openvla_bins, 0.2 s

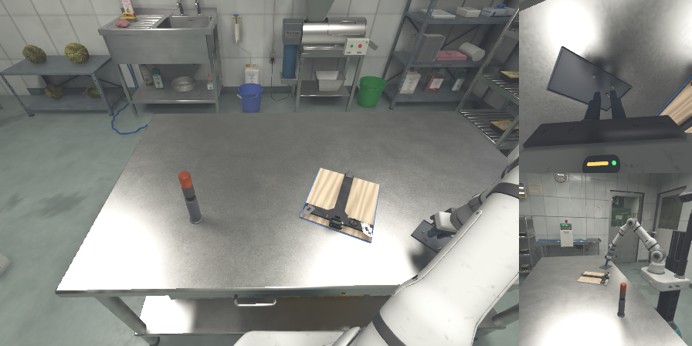R 566 197 802, 1 50 87, -98 -15 10, 17. Base. Head 0 43. Camera 731, 0 -73 -69

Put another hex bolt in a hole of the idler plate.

126 129 128 144 126 123 39 128 128 128 128 128
